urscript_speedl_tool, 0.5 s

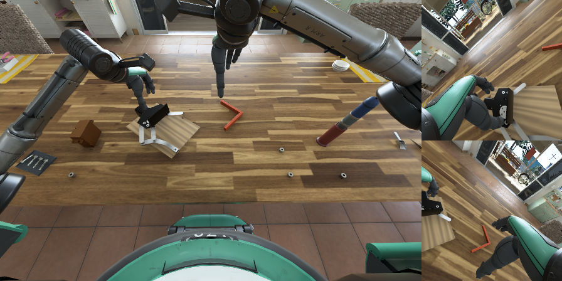R 25 229 351, 0 100 0, -2 0 100, 96, tips 15 -12 123, 21 106 124, 4 106 125, -13 107 122, -28 104 102. L -221 331 394, -1 100 0, -2 0 -100, 64, tips 15 -7 125, 23 -86 126, 7 -86 125, -10 -40 65, -22 -40 59. Base. Head -1 49. Camera 507, 0 84 54, 100 0 0

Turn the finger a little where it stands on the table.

speedl(in_tool([0.000, -0.001, -0.001, 0.00, 0.00, 0.00]), a=5) # right
rq_move(0) # right
set_thumb([0.000, 0.000, 0.000]) # right
set_index([0.000, 0.000, 0.000]) # right
set_middle([0.000, 0.000, 0.000]) # right
set_ring([0.000, 0.000, 0.000]) # right
set_little([0.000, 0.000, 0.000]) # right
speedl(in_tool([0.016, -0.007, 0.062, 0.00, 0.00, 0.00]), a=5) # left
rq_move(86) # left
set_thumb([0.000, 0.000, 0.000]) # left
set_index([0.000, 0.000, 0.000]) # left
set_middle([0.000, 0.000, 0.000]) # left
set_ring([0.000, 0.000, 0.000]) # left
set_little([0.000, 0.002, 0.001]) # left
set_base([0.000, 0.000, 0.000])
set_head([0.00, 0.00])
